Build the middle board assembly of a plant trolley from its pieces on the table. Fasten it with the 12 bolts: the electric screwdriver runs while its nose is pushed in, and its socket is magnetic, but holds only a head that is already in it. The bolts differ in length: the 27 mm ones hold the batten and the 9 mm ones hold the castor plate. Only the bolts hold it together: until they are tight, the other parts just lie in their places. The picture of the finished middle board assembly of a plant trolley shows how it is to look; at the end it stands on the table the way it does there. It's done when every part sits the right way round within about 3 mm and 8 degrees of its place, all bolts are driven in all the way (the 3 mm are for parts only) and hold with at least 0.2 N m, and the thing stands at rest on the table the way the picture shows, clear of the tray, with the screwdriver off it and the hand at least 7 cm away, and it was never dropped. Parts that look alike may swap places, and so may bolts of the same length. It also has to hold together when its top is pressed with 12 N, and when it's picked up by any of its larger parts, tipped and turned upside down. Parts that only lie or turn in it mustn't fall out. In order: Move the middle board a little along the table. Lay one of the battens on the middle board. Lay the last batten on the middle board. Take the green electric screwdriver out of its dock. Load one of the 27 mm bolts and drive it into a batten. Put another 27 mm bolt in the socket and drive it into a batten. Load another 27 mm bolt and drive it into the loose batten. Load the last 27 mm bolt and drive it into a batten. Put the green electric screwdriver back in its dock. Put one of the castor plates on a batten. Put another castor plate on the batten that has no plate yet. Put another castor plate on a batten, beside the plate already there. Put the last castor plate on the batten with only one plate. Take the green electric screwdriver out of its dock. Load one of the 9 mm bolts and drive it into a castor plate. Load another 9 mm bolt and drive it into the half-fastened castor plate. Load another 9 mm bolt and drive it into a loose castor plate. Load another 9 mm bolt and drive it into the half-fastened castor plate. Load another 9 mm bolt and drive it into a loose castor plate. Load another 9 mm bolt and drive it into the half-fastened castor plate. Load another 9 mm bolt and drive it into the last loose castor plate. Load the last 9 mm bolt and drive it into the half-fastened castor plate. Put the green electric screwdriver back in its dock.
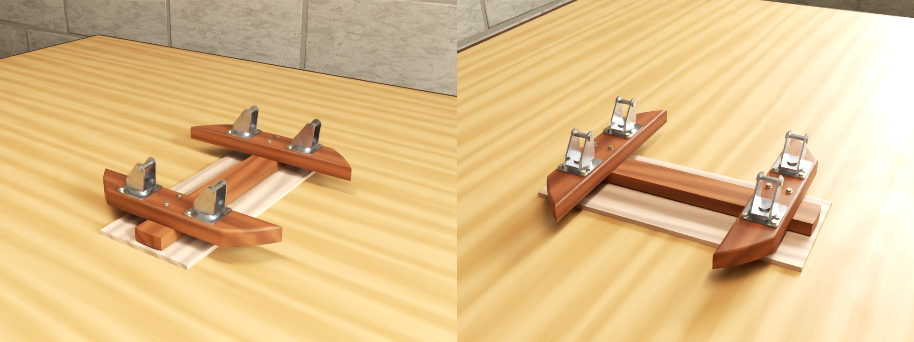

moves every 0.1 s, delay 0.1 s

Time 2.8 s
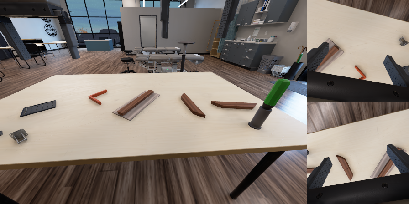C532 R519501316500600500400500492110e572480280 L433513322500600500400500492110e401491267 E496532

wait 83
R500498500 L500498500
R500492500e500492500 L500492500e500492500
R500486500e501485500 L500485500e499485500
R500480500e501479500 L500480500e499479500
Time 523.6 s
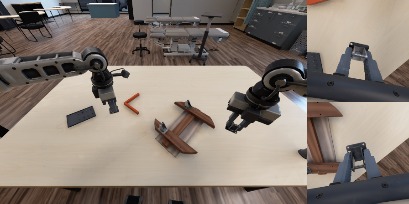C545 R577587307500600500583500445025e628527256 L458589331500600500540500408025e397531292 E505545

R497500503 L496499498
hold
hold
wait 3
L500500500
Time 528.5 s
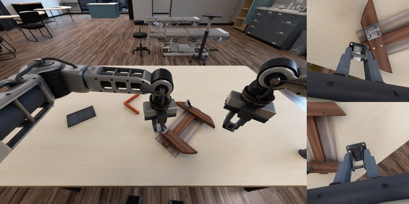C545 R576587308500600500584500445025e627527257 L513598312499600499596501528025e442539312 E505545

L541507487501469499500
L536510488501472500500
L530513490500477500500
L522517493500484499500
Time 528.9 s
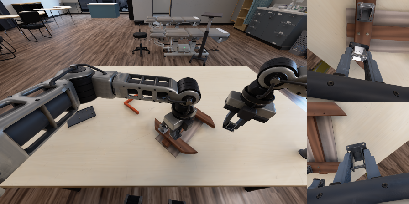C545 R576587308500600500584500445025e627527257 L529602307500600500577500564025e458543311 E505545

L513521495500490499500
L506521498
L501519500
L500514501500500500500
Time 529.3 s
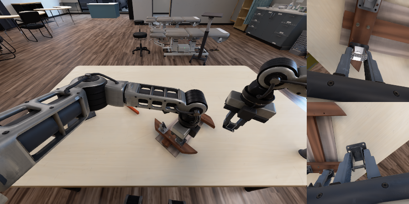C545 R576587308500600500584500445025e627527257 L533610306500600500571500571025e461547309 E505545

L499508500
L500503500
hold
hold
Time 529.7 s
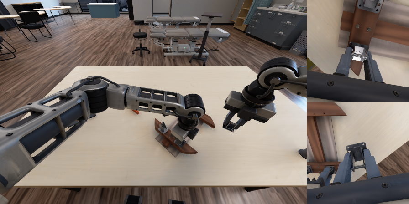C545 R576587308500600500584500445025e627527257 L533613306500600500571500571025e461549309 E505545

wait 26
L500501500
L500502499
L500503499
L500504499
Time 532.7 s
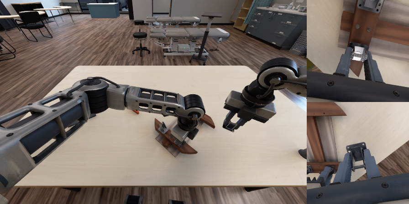C545 R576587308500600500584500445025e627527257 L533614306500600500571500571025e461549308 E505545

L499503500
hold
L500501501
hold
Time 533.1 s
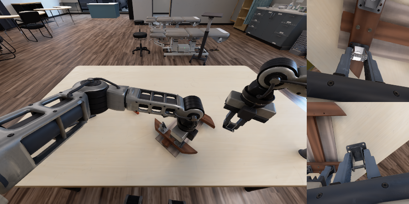C545 R576587308500600500584500445025e627527257 L533615306500600500571500571025e461550308 E505545

hold
L499500499
L500500499
L500501500
hold
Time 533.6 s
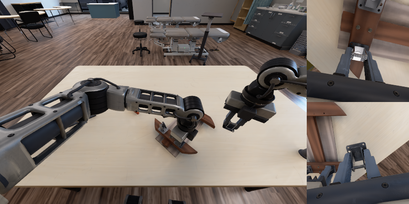C545 R576587308500600500584500445025e627527257 L533615306500600500571500571025e461550308 E505545

L500501500
hold
hold
hold
hold
hold
L500501500
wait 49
L500501500500500500516
hold
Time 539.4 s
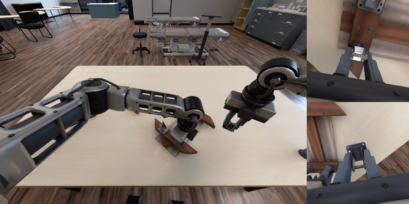C545 R576587308500600500584500445025e627527257 L533615306500600500571500571041e461550308 E505545

hold
hold
R500500502500502500500 L500498500
R499501504500506500500 L500494500
R498503508500512500500 L500487500
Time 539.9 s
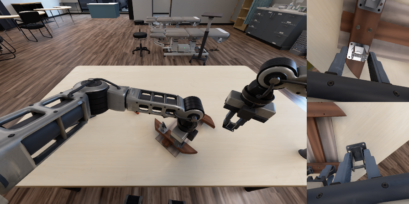C545 R576587309500600500582500443025e627527258 L533615306500600500571500571041e461550308 E505545

R498505513500518500500 L499480500
R498507518500524500500 L495476502500503500500
R497508521500530500500 L488475505500508500500
R497508523500533500500 L478478508500513500500
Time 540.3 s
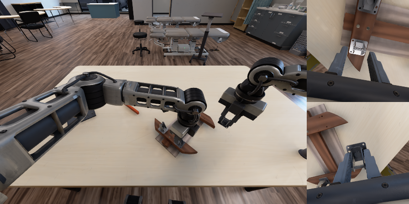C545 R575590316500600500557500418025e624528264 L530605307500600500574500567041e458545310 E505545

R497508523500533500500 L467483511500519500500
R497508523500533500500 L460487513500524500500
R497509523500533499500e488501517 L455489514500527500500
R497509523500533499500 L453491515500528500500e453492496
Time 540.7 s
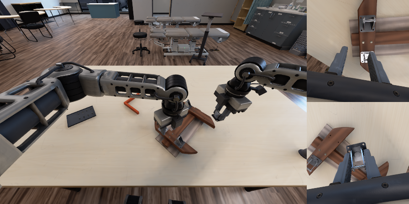C545 R574594326500600499510499401025e619530271 L514598312501600500592499538041e441539311 E505545

R497509523501534500500e488502516 L452493515500529501500
R497509523500534500500 L452493515499529501500
R497506524500533500500 L453490515500529500500
R497509522500531500500 L452491515500529500500
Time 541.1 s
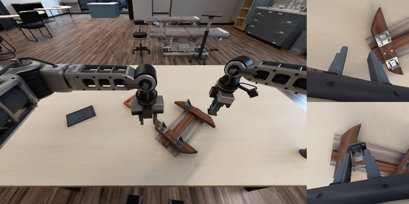C545 R573597335500600499466499406025e615530277 L496595318501600500600499502041e426537309 E505545

R498512519501529500500 L452492515500529501500
R499515515500523500500 L452491516500529501500
R499519511500516500500 L452492515500529500500e466490479
R499522507500510500500e492509506 L455493513500527500500
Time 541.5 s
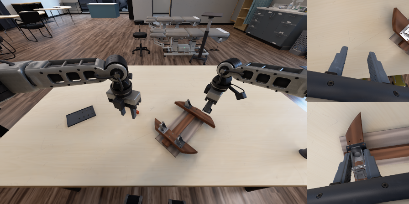C545 R572604343499600499432499427025e608535283 L472591325500600500589500455041e405532299 E505545

R500521503 L461493512500524500500
R500517501501501500500 L470494510500519501500
R500514500 L479497507500513501500
R500507500 L488497504500508500500
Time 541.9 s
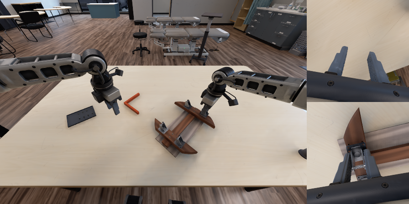C545 R572612344499600499429499430025e607538284 L460589329500600500574500433041e398530293 E505545

R500502500 L495499501
hold
hold
R500500500 L500500500
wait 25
R500500500
R500501500
R500503500
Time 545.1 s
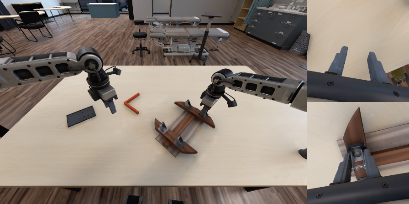C545 R572613344499600499429499430025e607538284 L457588330500600500571500429041e396530291 E505545

R500504500
R500504500
hold
R500501500
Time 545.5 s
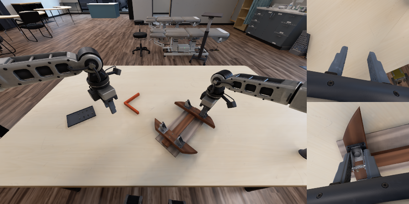C545 R572614344499600499429499430025e606539284 L457588330500600500571500429041e396530291 E505545

R500501500
hold
hold
hold
